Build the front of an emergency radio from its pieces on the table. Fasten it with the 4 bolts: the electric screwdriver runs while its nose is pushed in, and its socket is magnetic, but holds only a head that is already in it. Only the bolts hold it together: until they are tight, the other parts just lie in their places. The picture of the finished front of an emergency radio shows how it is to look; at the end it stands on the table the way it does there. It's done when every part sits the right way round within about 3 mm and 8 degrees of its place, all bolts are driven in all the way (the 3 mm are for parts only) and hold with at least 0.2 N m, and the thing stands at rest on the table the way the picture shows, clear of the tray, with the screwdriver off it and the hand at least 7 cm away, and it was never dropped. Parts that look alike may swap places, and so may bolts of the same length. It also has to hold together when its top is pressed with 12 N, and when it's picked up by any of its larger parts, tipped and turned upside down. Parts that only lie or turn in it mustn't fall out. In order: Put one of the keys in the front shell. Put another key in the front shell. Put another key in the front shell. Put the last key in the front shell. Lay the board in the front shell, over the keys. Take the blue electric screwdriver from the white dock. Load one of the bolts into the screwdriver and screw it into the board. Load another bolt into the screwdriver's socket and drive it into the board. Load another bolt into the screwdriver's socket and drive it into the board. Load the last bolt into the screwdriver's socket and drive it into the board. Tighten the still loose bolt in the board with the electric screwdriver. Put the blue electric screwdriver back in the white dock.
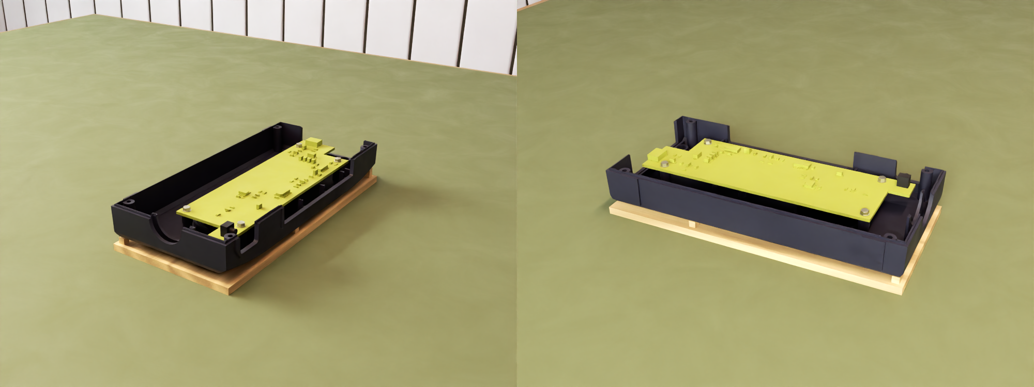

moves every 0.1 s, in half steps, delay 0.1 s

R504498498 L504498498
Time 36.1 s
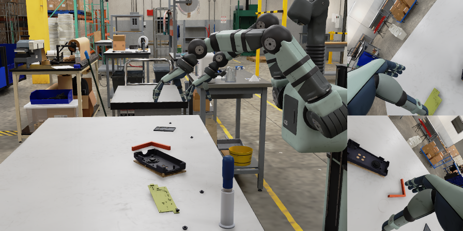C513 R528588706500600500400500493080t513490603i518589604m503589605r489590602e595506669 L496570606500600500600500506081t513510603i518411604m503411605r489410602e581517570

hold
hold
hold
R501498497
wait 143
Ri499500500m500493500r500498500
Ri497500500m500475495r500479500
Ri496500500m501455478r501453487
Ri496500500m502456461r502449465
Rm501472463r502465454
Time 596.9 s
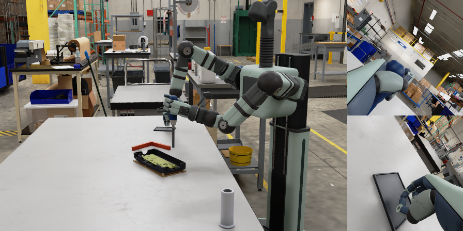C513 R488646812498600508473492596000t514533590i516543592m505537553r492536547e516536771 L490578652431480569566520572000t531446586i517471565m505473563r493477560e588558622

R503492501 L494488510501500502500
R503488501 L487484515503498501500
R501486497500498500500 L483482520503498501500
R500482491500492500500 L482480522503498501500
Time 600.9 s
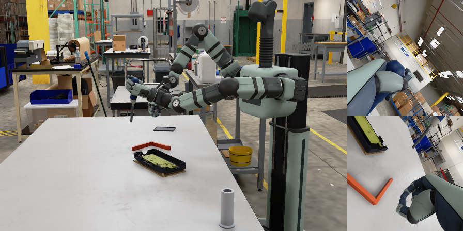C513 R475617742487599500429491430000t514533590i516543592m505537553r492536547e534515782 L448563693429457556558510581000t531446586i516471565m505473563r493477559e557569661

R501492470515476517500
R502492468516478519500
R500490469516478519500
R500490469514478520500 Li501493477
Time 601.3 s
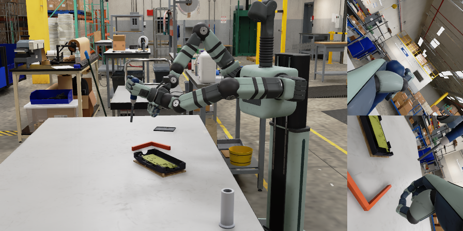C513 R474615735474596508444492418000t514533590i516543592m505537553r492536547e535514775 L449563693429457556558510581000t531446586i516471565m505473563r493477559e557569661

R501490470512478521500
R501492470511478522500
R503492470511476522500 Lt498490494
R501492470508476521500
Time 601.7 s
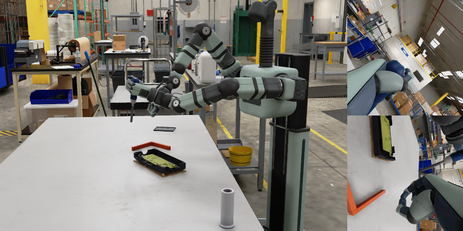C513 R473613729459590512459493409000t514533590i516543592m505537553r492536547e537514768 L449563693429457556558510581000t531446586i517471565m505473563r493477559e557569661

R500492473508478521500i502488490
R500492473509478522500
R500492473507478523500
R500494473504476522500
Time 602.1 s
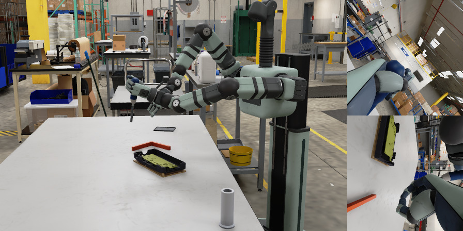C513 R472612723443582509477494403000t514532591i517543592m505537553r492536547e537515764 L449563693429457556558510581000t531447587i517471565m505473563r493477559e557569661

R500496473504476522500
R498496474502478523500
R498496474501478524500
R499496476501476524500
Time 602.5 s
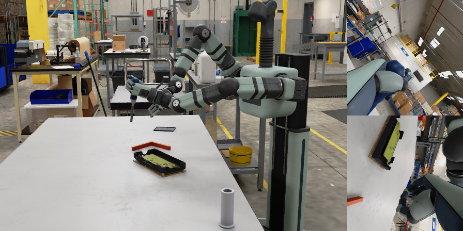C513 R471611716429571500495495400000t514532591i517543592m505537553r492536547e535517763 L449563693429457556558510581000t531447587i517471565m505473563r493477559e557569661

R499496476501476524500
R498496474500476522500
R498498474498476523500 Li500493477
R498498474496476524500i502488490 Lr498487480
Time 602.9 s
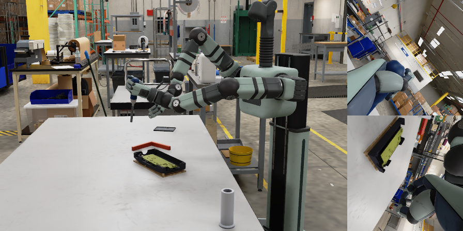C513 R470610711419558487513497401000t514532591i517543592m505537553r492536547e530521763 L449563693429457556558510581000t531447587i517471565m505473563r493477559e557569661

R498498474495476522500
R498496474495476522500
R498498474494478523500
R499498476493478521500
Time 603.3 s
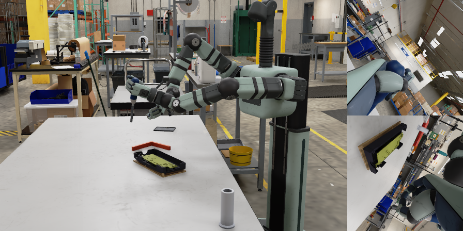C513 R469609704414543471531497405000t514532591i516543592m505537553r492536547e523528764 L449563693429458556558510581000t531447587i516471565m505473563r492477559e557569661

R500498478494480519500
R500498482494482516500t502509496 Lr499487481
R501498484495486513500
R501498488498490510500 Lt497490493
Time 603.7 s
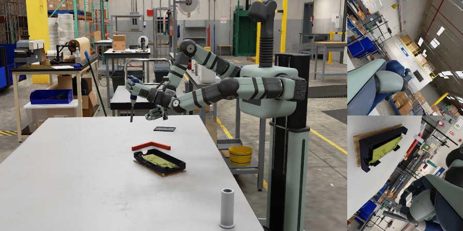C513 R468609699415529457545499411000t514532591i516543592m505537553r492536547e518535764 L448563693429458556558510581000t531447587i516471565m505473563r492477559e557569661

R503498492498494505500
R503498496499498503500
hold
hold
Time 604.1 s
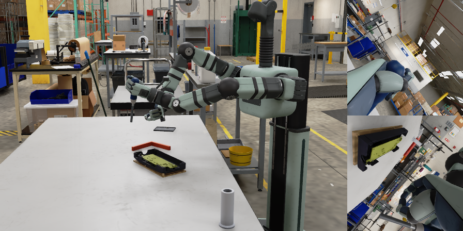C513 R467609697416525452549500413000t514532591i516543592m505537553r492536547e517538764 L449563693429457556558510581000t531446586i516471565m505473563r493477559e557569661

hold
hold
hold
hold
Lr499486481
hold
hold
hold
Lm501490482
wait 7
Lm500490482
hold
hold
hold
hold
Rt502508497
hold
hold
Li501493477
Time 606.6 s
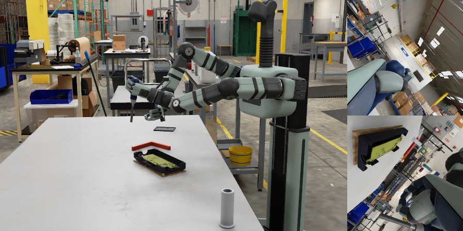C513 R467609697416524452549500413000t514532591i516542592m505537553r492536547e517538764 L449563693429457556558510581000t531446586i516471565m505473563r493477559e557569661

hold
hold
hold
Lr499486482
hold
Lm500490482
hold
hold
hold
hold
hold
hold
hold
hold
Li500493477
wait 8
Lr498487481
hold
hold
hold
hold
hold
hold
Ri503488489
R503500501 Lr499487481
R503502501
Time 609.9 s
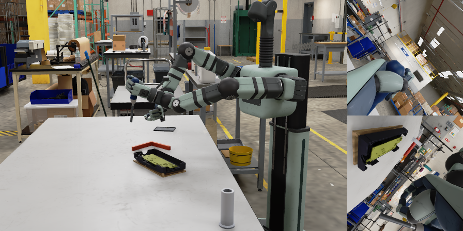C513 R467609697416524452549500413000t514532591i516542592m505537553r492536547e517538764 L449563693429457556558510581000t531446586i516471565m505473563r492477559e557569661

R502508499m500501499
R504512498
R503520501t501509497
R501526502500498500500
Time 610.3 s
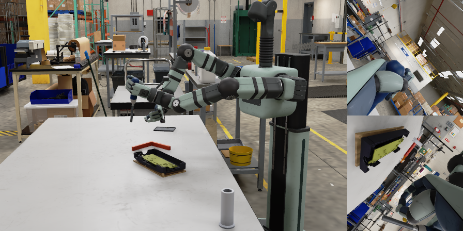C513 R467611697416524452549500413000t515532591i516542592m505538552r492536547e516540764 L449563693429457556558510581000t531446586i516471565m505473563r493477559e557569661

R496528500500496500500
R488522497500492500500
R477514498500486500500
R468506498501482502500
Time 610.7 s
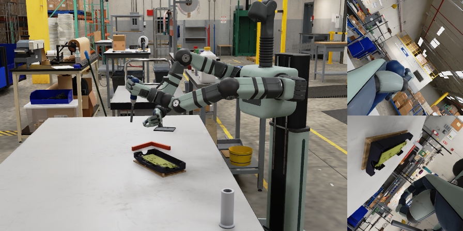C513 R465617697418525448553500415000t514532591i516542592m505538552r492536547e513546764 L449563693429457556558510581000t531446586i516471565m505473563r493477559e557569661

R463502498501480502500
R461498497500478500500
R462496496500478500500
R468496498500482500500
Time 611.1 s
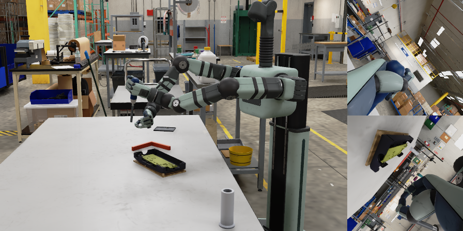C513 R456617696427524436566500425000t515532591i516542592m505538552r492536547e510554766 L449563693429458556558510581000t531446586i516471565m505473563r493477559e557569661

R478496500500486500500 L504496500501500502500
R487494500500492500500 Lr500486481
R496492500500496500500
hold
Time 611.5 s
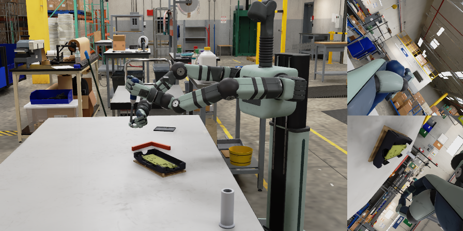C513 R451617696433525430572500431000t515532591i516542592m505538552r492536547e508562767 L448563693429457556558510581000t531446586i516471565m505473563r493477559e557569662

hold
Lr499487481
hold
Lr498487481
Li501493477
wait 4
Rt500508496
hold
hold
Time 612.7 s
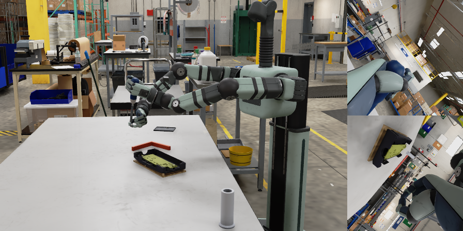C513 R451617696433525430572500431000t514532591i516542592m505538552r492536547e508563768 L448563693429457556558510581000t531446586i517471565m505473563r493477559e557569662

Rt500508497
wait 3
R502494499
R502492499
R502490499
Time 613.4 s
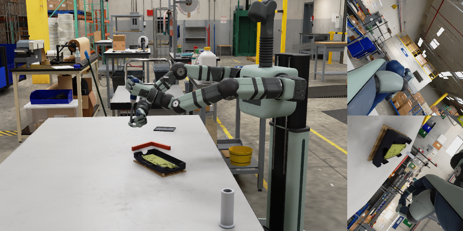C513 R451616696433525430572500431000t514532591i516542592m505538552r492536547e508563768 L448563693429457556558510581000t531446586i517471565m505473563r493477559e557569662

R501488502
R500486500 Li500493477
R500488500
R502490499
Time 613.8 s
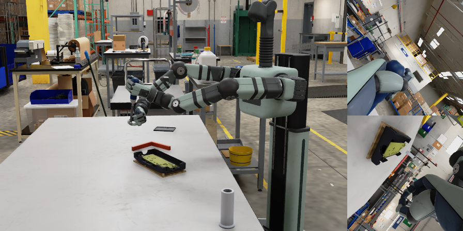C513 R450614696433525430572500431000t514532591i516542592m505538552r492536547e508561768 L448563693429457556558510581000t531446586i516471565m505473563r493477559e557569662

R502490499
hold
hold
hold
hold
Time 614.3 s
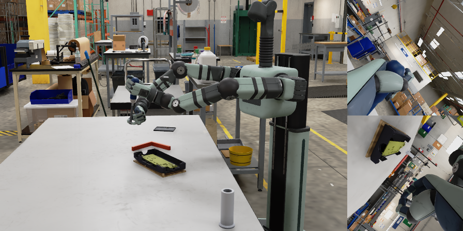C513 R450613696433525430572500431000t514532591i516542592m505538552r492536547e508561768 L448563693429457556558510581000t531446586i516471565m505473563r493477559e557569662

hold
hold
hold
Rt502512493i502492495
hold
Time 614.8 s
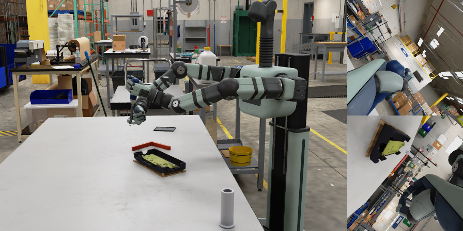C513 R450613696433525430572500431000t514532591i516541590m505538552r492536547e508561768 L448563693429457556558510581000t531446586i516471565m505473563r493477559e557569662

hold
R506498499
R505498497
R507498496 L505498497
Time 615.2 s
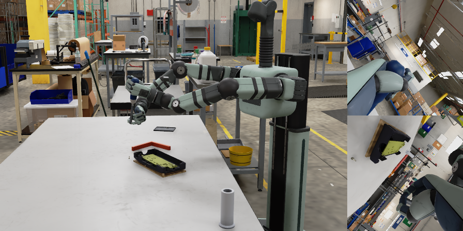C513 R450613696433525430572500431000t515534590i516541591m505538552r492536547e508561768 L448563693429457556558510581000t531446586i516471565m505473563r493477559e557569662

R507498496
R506498495
R505496496 L504496500
R505496497
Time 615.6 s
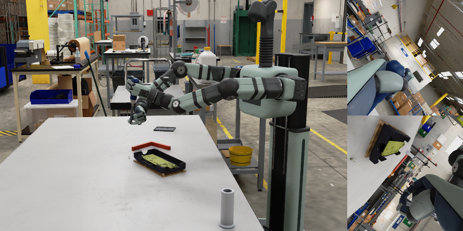C513 R450613695433525430572500431000t515534590i516541591m505538552r492536547e508561767 L449564693429457556558510581000t531446586i516471565m505473563r493477559e557569662

R505496497
hold
hold
Lr499487481
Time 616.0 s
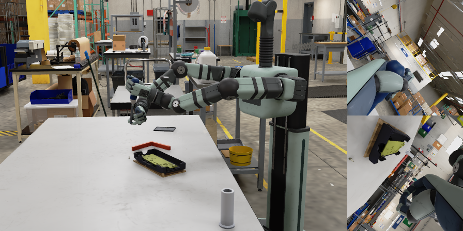C513 R451613695433525430572500431000t515534590i516541591m505538552r492536547e508560767 L449563693429457556558510581000t531446586i516471565m505473563r493477559e557569662

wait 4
R504496500501500502500
R503496501508500507500
R503496501519500511500
R504496500525500515500
R505496497528500515500 Li501493477
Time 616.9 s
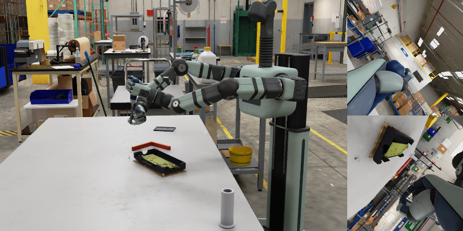C513 R450613695432527432572510431000t515534590i516541591m505538552r492536547e509557766 L448563693429457556558510581000t531446586i516471565m505473563r493477559e557569662

R504496498530500512500
R503496501532500507500
R503496501523500511500
R503498501509498518500
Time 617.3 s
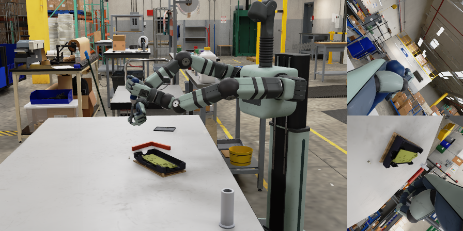C513 R450613695429535439571530436000t515534590i516541591m505538552r492536547e513548759 L449563693429457556558510581000t531446586i517471565m505473563r493477559e557569661

R504498498493498517500
R505498497479498508500
R504498500482498495500
R503496501494502483500
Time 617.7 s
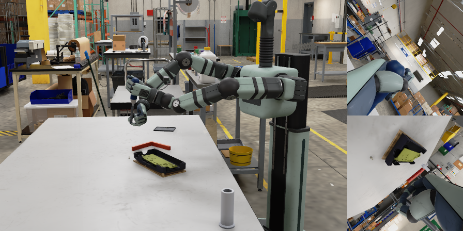C513 R450613695428525436569531435000t515534590i516541591m505538552r492536547e513548759 L449563693429457556558510581000t531446586i517471565m505473563r493477559e557569661

R504496498501502484500 L504496500
hold
hold
hold
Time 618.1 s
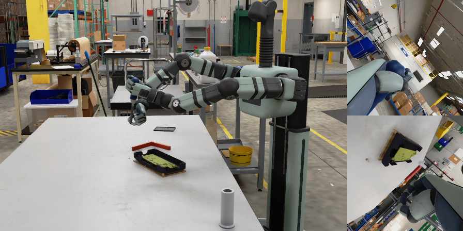C513 R450613695430531436571525434000t515534590i516541591m505538552r492536547e512550761 L449563693429457556558510581000t531446586i517471565m505473563r493477559e557569661

hold
R504496500
R504496500
Li500493477
hold
hold
hold
hold
hold
hold
hold
hold
hold
hold
hold
hold
hold
hold
hold
hold
hold
Lm500490483
hold
hold
hold
hold
hold
hold
hold
hold
hold
hold
hold
hold
hold
hold
hold
hold
hold
Li501493477
hold
hold
hold
hold
Lm501490482
hold
hold
hold
hold
Lm500490482
hold
hold
hold
hold
Li500493477
hold
hold
hold
hold
hold
Lm500490482
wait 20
R504498500 L507496496
R504502500 L512496492500500500500
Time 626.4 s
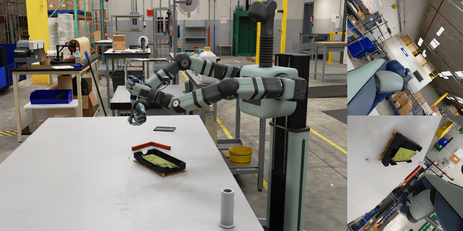C513 R450613695430530436571525434000t515534590i516541591m505538552r492536547e512550761 L449563693429457556558510581000t531446586i516471565m505473563r493477559e557569661

R504506503t501508495i501494495m500500501r500499500 L516494488499500498500
R505510506t500502497i500501498m500498503r500498503 L518492482
R510510515t500495500i499508501m500497506r500500505 L523492478499502498500
R513510527t500495501m500499506r500498507 L530494470498502496500
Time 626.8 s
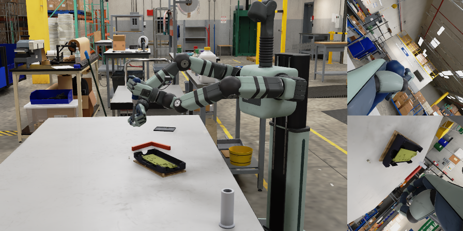C513 R450615696430530436571525434000t515535590i517541590m505538553r492536548e512551761 L451563691429458556558510581000t531446586i516471565m505473563r493477559e558567658

R513506540t500497501i499505502m500500505 L534492465498500496500
R514502551t500496501i499505501m500500503r500499504e495494531 L538494464498500496500
R513502554502504499500t500494500i499506500m500500503 L539494461497502495500
R511502546503508496500r500500501 L540492458497502495500
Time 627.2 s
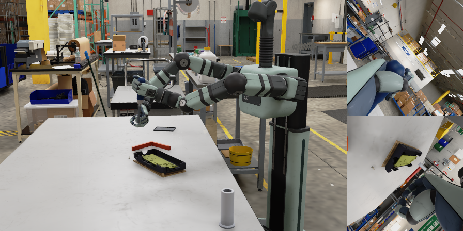C513 R452617704429531436571525434000t515531590i515549592m505536560r492534555e511549765 L457563684428461557559509581000t531446586i516471565m505473563r493477559e562562649

R509504527505512491500 L542492457497502495500
R505502511507520488500m500501501 L542492455497502495500e537486453
R503504496510526484500 L542494455497502495500
R503504488511528481500 L542496455497502495500
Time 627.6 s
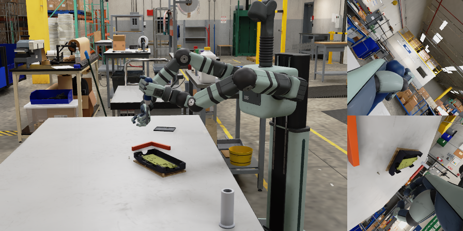C513 R453618711426537444565523428007t515525590i515554592m505536562r492534556e513544767 L465562675427465558560508580000t531446586i516471565m505473563r493477559e570557639

R504504485510528480500 L542494457497502495500
R502502486508530480500 L540496458496502493500
R500504487507530479500 L541496460496502493500
R500504487507530479500 L542500457497502495500
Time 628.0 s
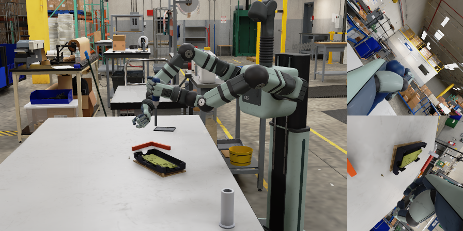C513 R453620709422551464552520417008t515525590i515554592m505537562r492534556e517538760 L473561665426469560561507579000t531446586i516471565m505473563r493477559e579553630

R500508487506528477500 L542500457496502495500
R497508486505528478500 L541500456496502495500i501493477
R497506486505530478500 L540500458497502495500
R497506486504530476500 L540498458497502495500
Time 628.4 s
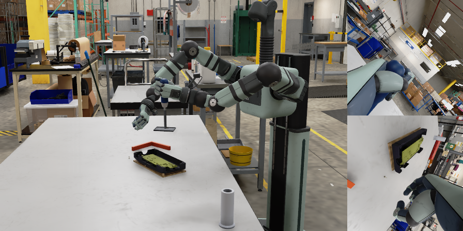C513 R453622706426565483536516408008t515525590i515554592m505537562r492534556e521536755 L482562656426473562562506578000t531446586i516471565m505473563r493477559e589550624

R497508488502530477500 L540498458496502493500
R497510490500530478500 L541500460496502493500
R497510488498528477500 L539500461497502495500
R497508488498528477500 L540500458496502495500
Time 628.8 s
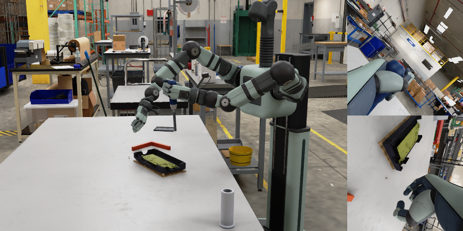C513 R452624704437578500517513402008t515525590i515554592m505537562r492534556e522536751 L490562646426477563564505577000t531446586i517471565m505473563r493477559e600548618

R495510489498528477500 L540502458495502494500
R496510487496528478500 L541502460496502493500
R495508489493528477500 L539502461497502495500
R496508491493528477500 L538500459496502495500
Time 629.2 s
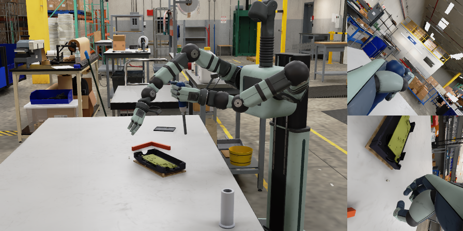C513 R451627701453588509498510400008t515525590i515554592m505537562r492534556e520539750 L498564637426482564565504576000t531446586i517471565m505473563r493477559e611548615

R496510491493528477500 L538502459495502494500
R496512491491528478500 L541502460496502493500
R496510491489528478500 L541502460497502495500
R496510491488526479500 L539504461497502495500
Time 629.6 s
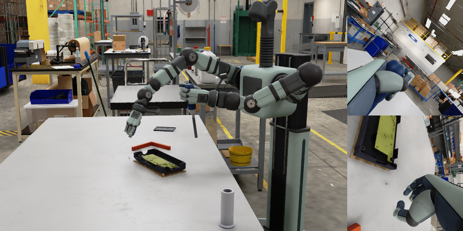C513 R450630698471595512479506403008t515525590i515554592m505537562r492534556e518544750 L506565627426486566566503575000t531446586i517471565m505473563r493477559e622550613

R496512491489528481500 L539506461495502494500
R496514491489528481500 L539506461495502494500r498487481
R496514491487530482500 L541506460495502494500
R496514491486530485500 L538506459496502493500i500493478
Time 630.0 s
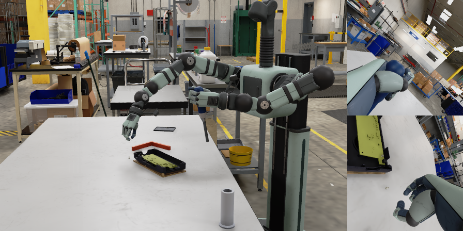C513 R450633695488599508459503409008t515525590i515554592m505537562r492534556e515550751 L515567618426491567567502574000t531446586i517471565m505473562r493477559e632552612

R496514491488532488500 L539506461497502495500
R497516490492532493500 L537508462496502495500
R499518489496534495500 L536508465496502495500
R498520487497534499500 L533506466497502495500
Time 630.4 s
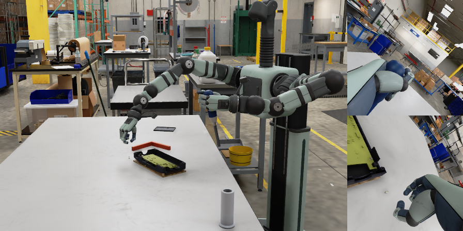C513 R449637693499600501439500421008t515525590i515554592m505537562r492534556e514554750 L523569609427495568568501573000t531446586i516471565m505473562r492477559e641556612

R498518487498534501500 L528504475497502495500r499487481
R498516487498530501500 L521504483
R498514492500522500500 L516502488496500497500
R498510496500516500500 L513502489r499486482
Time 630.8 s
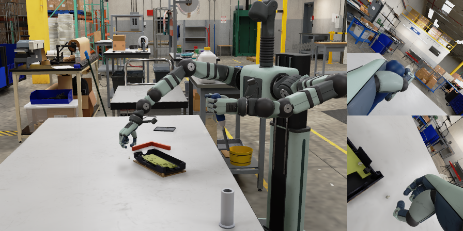C513 R448641689500600500422500438008t515525590i515554592m505537562r492534556e516557745 L528571602427498569569500573000t531446586i516471565m505473563r493478558e646559612

R500504500 L510498493
L506498499499500498500
Lr499486483
hold
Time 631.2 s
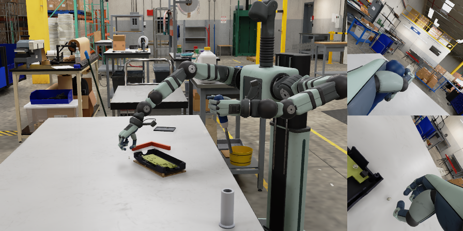C513 R448642688500600500417500444008t515525590i515554592m505537562r492534556e516559743 L530572600427499569569500573000t531446586i516471565m505473563r493478558e647560612

hold
Lt498491494
Lr498486484
hold
hold
hold
hold
Lr499485484
hold
hold
hold
Li501493478
hold
Lr498485485
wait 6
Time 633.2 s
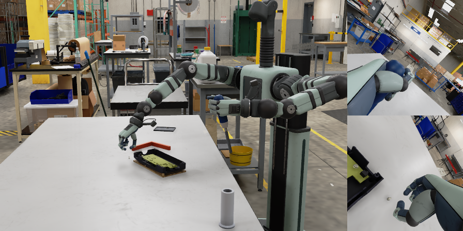C513 R448642689500600500417500444008t515525590i515554592m505537562r492534556e516559743 L530572600427499569569500573000t531446586i516471565m505473563r493477559e647560612

hold
hold
hold
Lt497491495
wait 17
Lt498490494
hold
hold
hold
hold
hold
hold
Lt498490493
R503502501
R506506499500502500500
R507514496
R508520494
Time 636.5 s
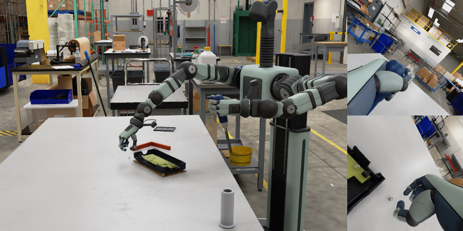C513 R448644688500600500417500444008t515525590i515554592m505537562r492534556e516560743 L530572600427499569569500573000t531446586i516471565m505473563r493477559e647560612

R508524494
R506522495
R504516498
R503514501
